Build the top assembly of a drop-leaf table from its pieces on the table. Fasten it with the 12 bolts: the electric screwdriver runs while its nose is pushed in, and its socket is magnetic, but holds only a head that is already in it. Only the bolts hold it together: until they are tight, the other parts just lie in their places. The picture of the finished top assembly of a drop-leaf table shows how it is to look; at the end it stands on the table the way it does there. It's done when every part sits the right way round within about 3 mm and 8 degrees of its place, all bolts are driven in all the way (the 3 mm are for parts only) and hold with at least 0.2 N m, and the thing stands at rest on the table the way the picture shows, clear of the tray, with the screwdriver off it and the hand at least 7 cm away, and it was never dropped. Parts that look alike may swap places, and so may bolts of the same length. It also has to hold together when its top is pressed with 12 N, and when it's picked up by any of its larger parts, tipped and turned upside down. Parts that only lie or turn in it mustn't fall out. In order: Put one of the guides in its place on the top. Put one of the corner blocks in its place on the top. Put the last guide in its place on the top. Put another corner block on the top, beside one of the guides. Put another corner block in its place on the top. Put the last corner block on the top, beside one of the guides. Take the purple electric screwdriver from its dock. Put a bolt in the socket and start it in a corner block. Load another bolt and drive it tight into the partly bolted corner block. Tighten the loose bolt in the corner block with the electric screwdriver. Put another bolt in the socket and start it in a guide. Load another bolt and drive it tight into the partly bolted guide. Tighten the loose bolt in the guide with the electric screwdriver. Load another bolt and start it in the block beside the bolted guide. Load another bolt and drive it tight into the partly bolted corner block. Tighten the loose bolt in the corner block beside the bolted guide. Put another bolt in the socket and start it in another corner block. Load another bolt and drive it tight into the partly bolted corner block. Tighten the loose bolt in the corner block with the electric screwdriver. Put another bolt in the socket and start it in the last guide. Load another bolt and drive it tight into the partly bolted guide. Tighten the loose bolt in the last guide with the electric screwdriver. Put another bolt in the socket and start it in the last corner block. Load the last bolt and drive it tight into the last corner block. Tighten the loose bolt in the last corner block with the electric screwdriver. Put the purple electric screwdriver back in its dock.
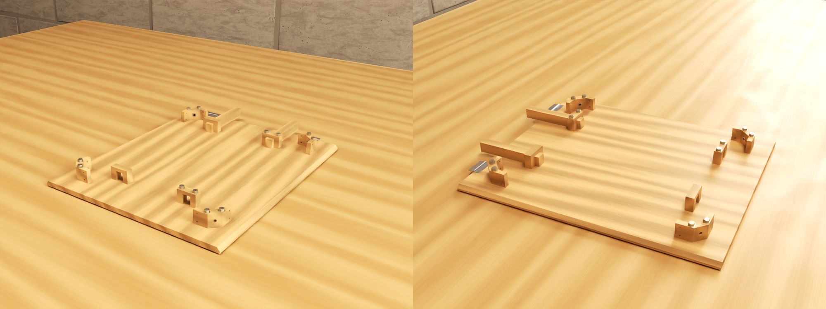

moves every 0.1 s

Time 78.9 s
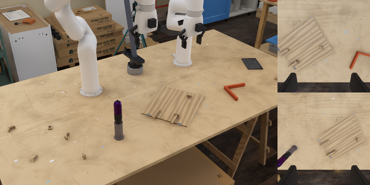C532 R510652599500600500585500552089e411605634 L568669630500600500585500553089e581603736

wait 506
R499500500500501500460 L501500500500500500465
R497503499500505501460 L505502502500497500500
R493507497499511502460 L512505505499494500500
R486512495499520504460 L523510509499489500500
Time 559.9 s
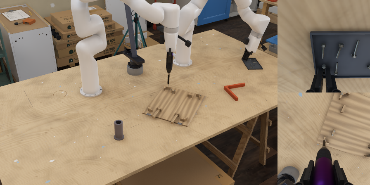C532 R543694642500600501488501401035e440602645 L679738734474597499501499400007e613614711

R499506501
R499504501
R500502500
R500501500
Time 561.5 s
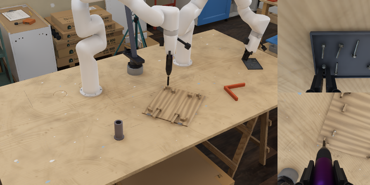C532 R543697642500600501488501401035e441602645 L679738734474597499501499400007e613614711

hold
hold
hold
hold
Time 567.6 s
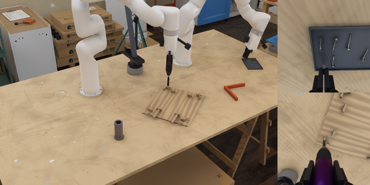C532 R543697642500600501488501401035e441602644 L678733731474597498498498400002e610613712

R499501500 L503479464493514500500
L502484454490517500500
L499487444489520500500
L497488445489520499500
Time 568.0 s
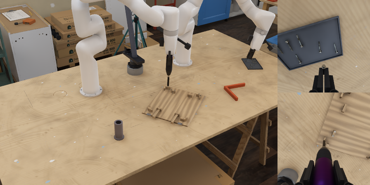C532 R543697642501600501488501401035e441602645 L678726712474596492474485405002e605610713

L492490445488521498500
L487493445487522498500
L482495446487521497500
L479497450488520497500
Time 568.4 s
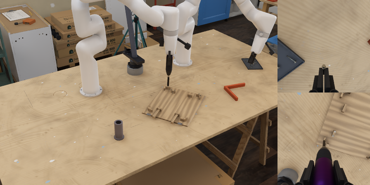C532 R543697642501600501488501401035e441602645 L672723689473595483446471421002e600608713

L476497449488521496500
L473498451488520496500
L470498452488520495500
L469499456488519495500
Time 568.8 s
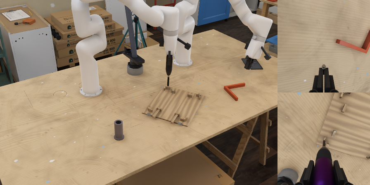C532 R543697642501600501488501401035e441602645 L660722669473593475424463447002e595606714

L467500454488520494500
L470500456488519494500
L465500455488520493500
L463500460488519493500
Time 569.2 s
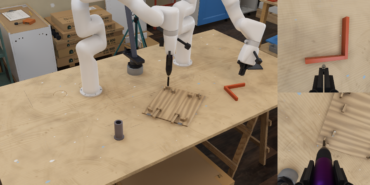C532 R543697642501600501488501401035e441602645 L646722651472590468409464478002e590604714

L458499461487520492500
L458499466487520491500
L454499470487521491500
L452499474488520490500
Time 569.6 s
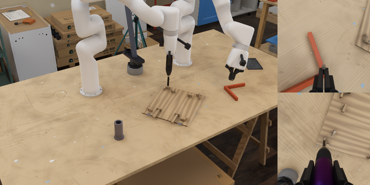C532 R543697642501600501488501401035e441602645 L627722638472587459404475512002e584603716

L449500478487519490500
L449501482488518490500
L450501487489517491500
L455498491490515491500
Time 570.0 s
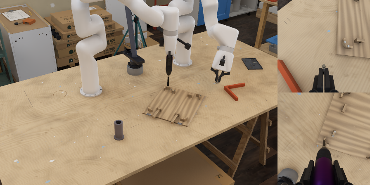C532 R543697642501600501488501401035e441602645 L606722631473584452408492539002e578602719

L465499496493511493500
L477499497495507496500
L490499498498504498500
L496499499499502500500
